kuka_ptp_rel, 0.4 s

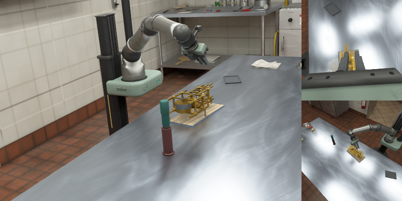R joints 35 55 -4 41 43 103 66, 630 -259 1013, 14 67 -73, 98 -18 2, 15. Torso joints 430. Base. Camera 1361 -1894 1443, -51 80 -32, 85 51 -9

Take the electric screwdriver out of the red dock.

PTP_REL {A1 0.06, A2 0.13, A3 0.01, A4 -0.21, A5 0.03, A6 0.10, A7 0.03}
SET_base({forward 0.0, left -11.0, turn_left 0.00})
